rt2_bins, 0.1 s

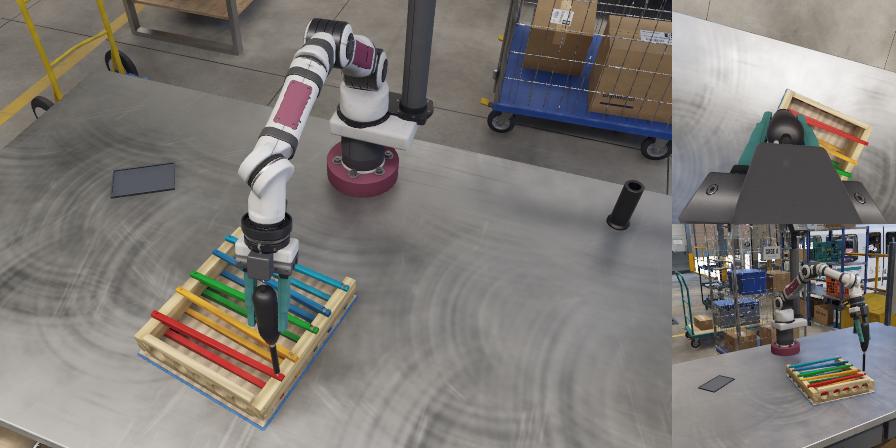R 590 57 983, 31 5 -95, 15 -99 0, 35. Camera 1027 354 1741, -63 -26 -73, -36 93 -2

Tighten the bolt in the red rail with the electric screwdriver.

0 129 128 128 128 128 128 255
